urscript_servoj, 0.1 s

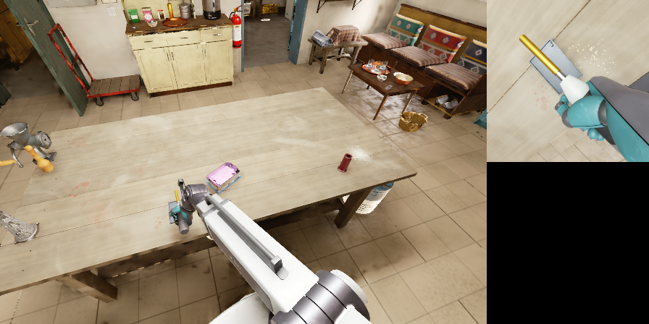R joints -22 72 38 29 -58 91, 534 327 76, -4 90 -43, 20 -41 -89, 0, tips 37 66 101, 19 31 75, 6 29 74, -8 25 72, -21 28 72. Torso joints 685. Base. Camera 30 150 904, 65 -19 -73, -27 -96 0
servoj([-0.3878, 1.2482, 0.038, 0.4991, -1.0200, 1.5866])
rq_move(255)
set_thumb([0.037, 0.066, 0.101])
set_index([0.019, 0.031, 0.075])
set_middle([0.006, 0.029, 0.074])
set_ring([-0.008, 0.025, 0.072])
set_little([-0.021, 0.028, 0.072])
set_torso([0.685])
set_base([0.000, 0.000, 0.0000])

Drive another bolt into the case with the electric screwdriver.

servoj([-0.4180, 1.2500, 0.043, 0.5050, -1.0121, 1.7737])
set_thumb([0.034, 0.074, 0.096])
set_index([0.018, 0.031, 0.053])
set_middle([0.005, 0.030, 0.064])
set_ring([-0.007, 0.027, 0.053])
set_little([-0.018, 0.028, 0.046])
set_base([0.000, 0.000, 0.0001])
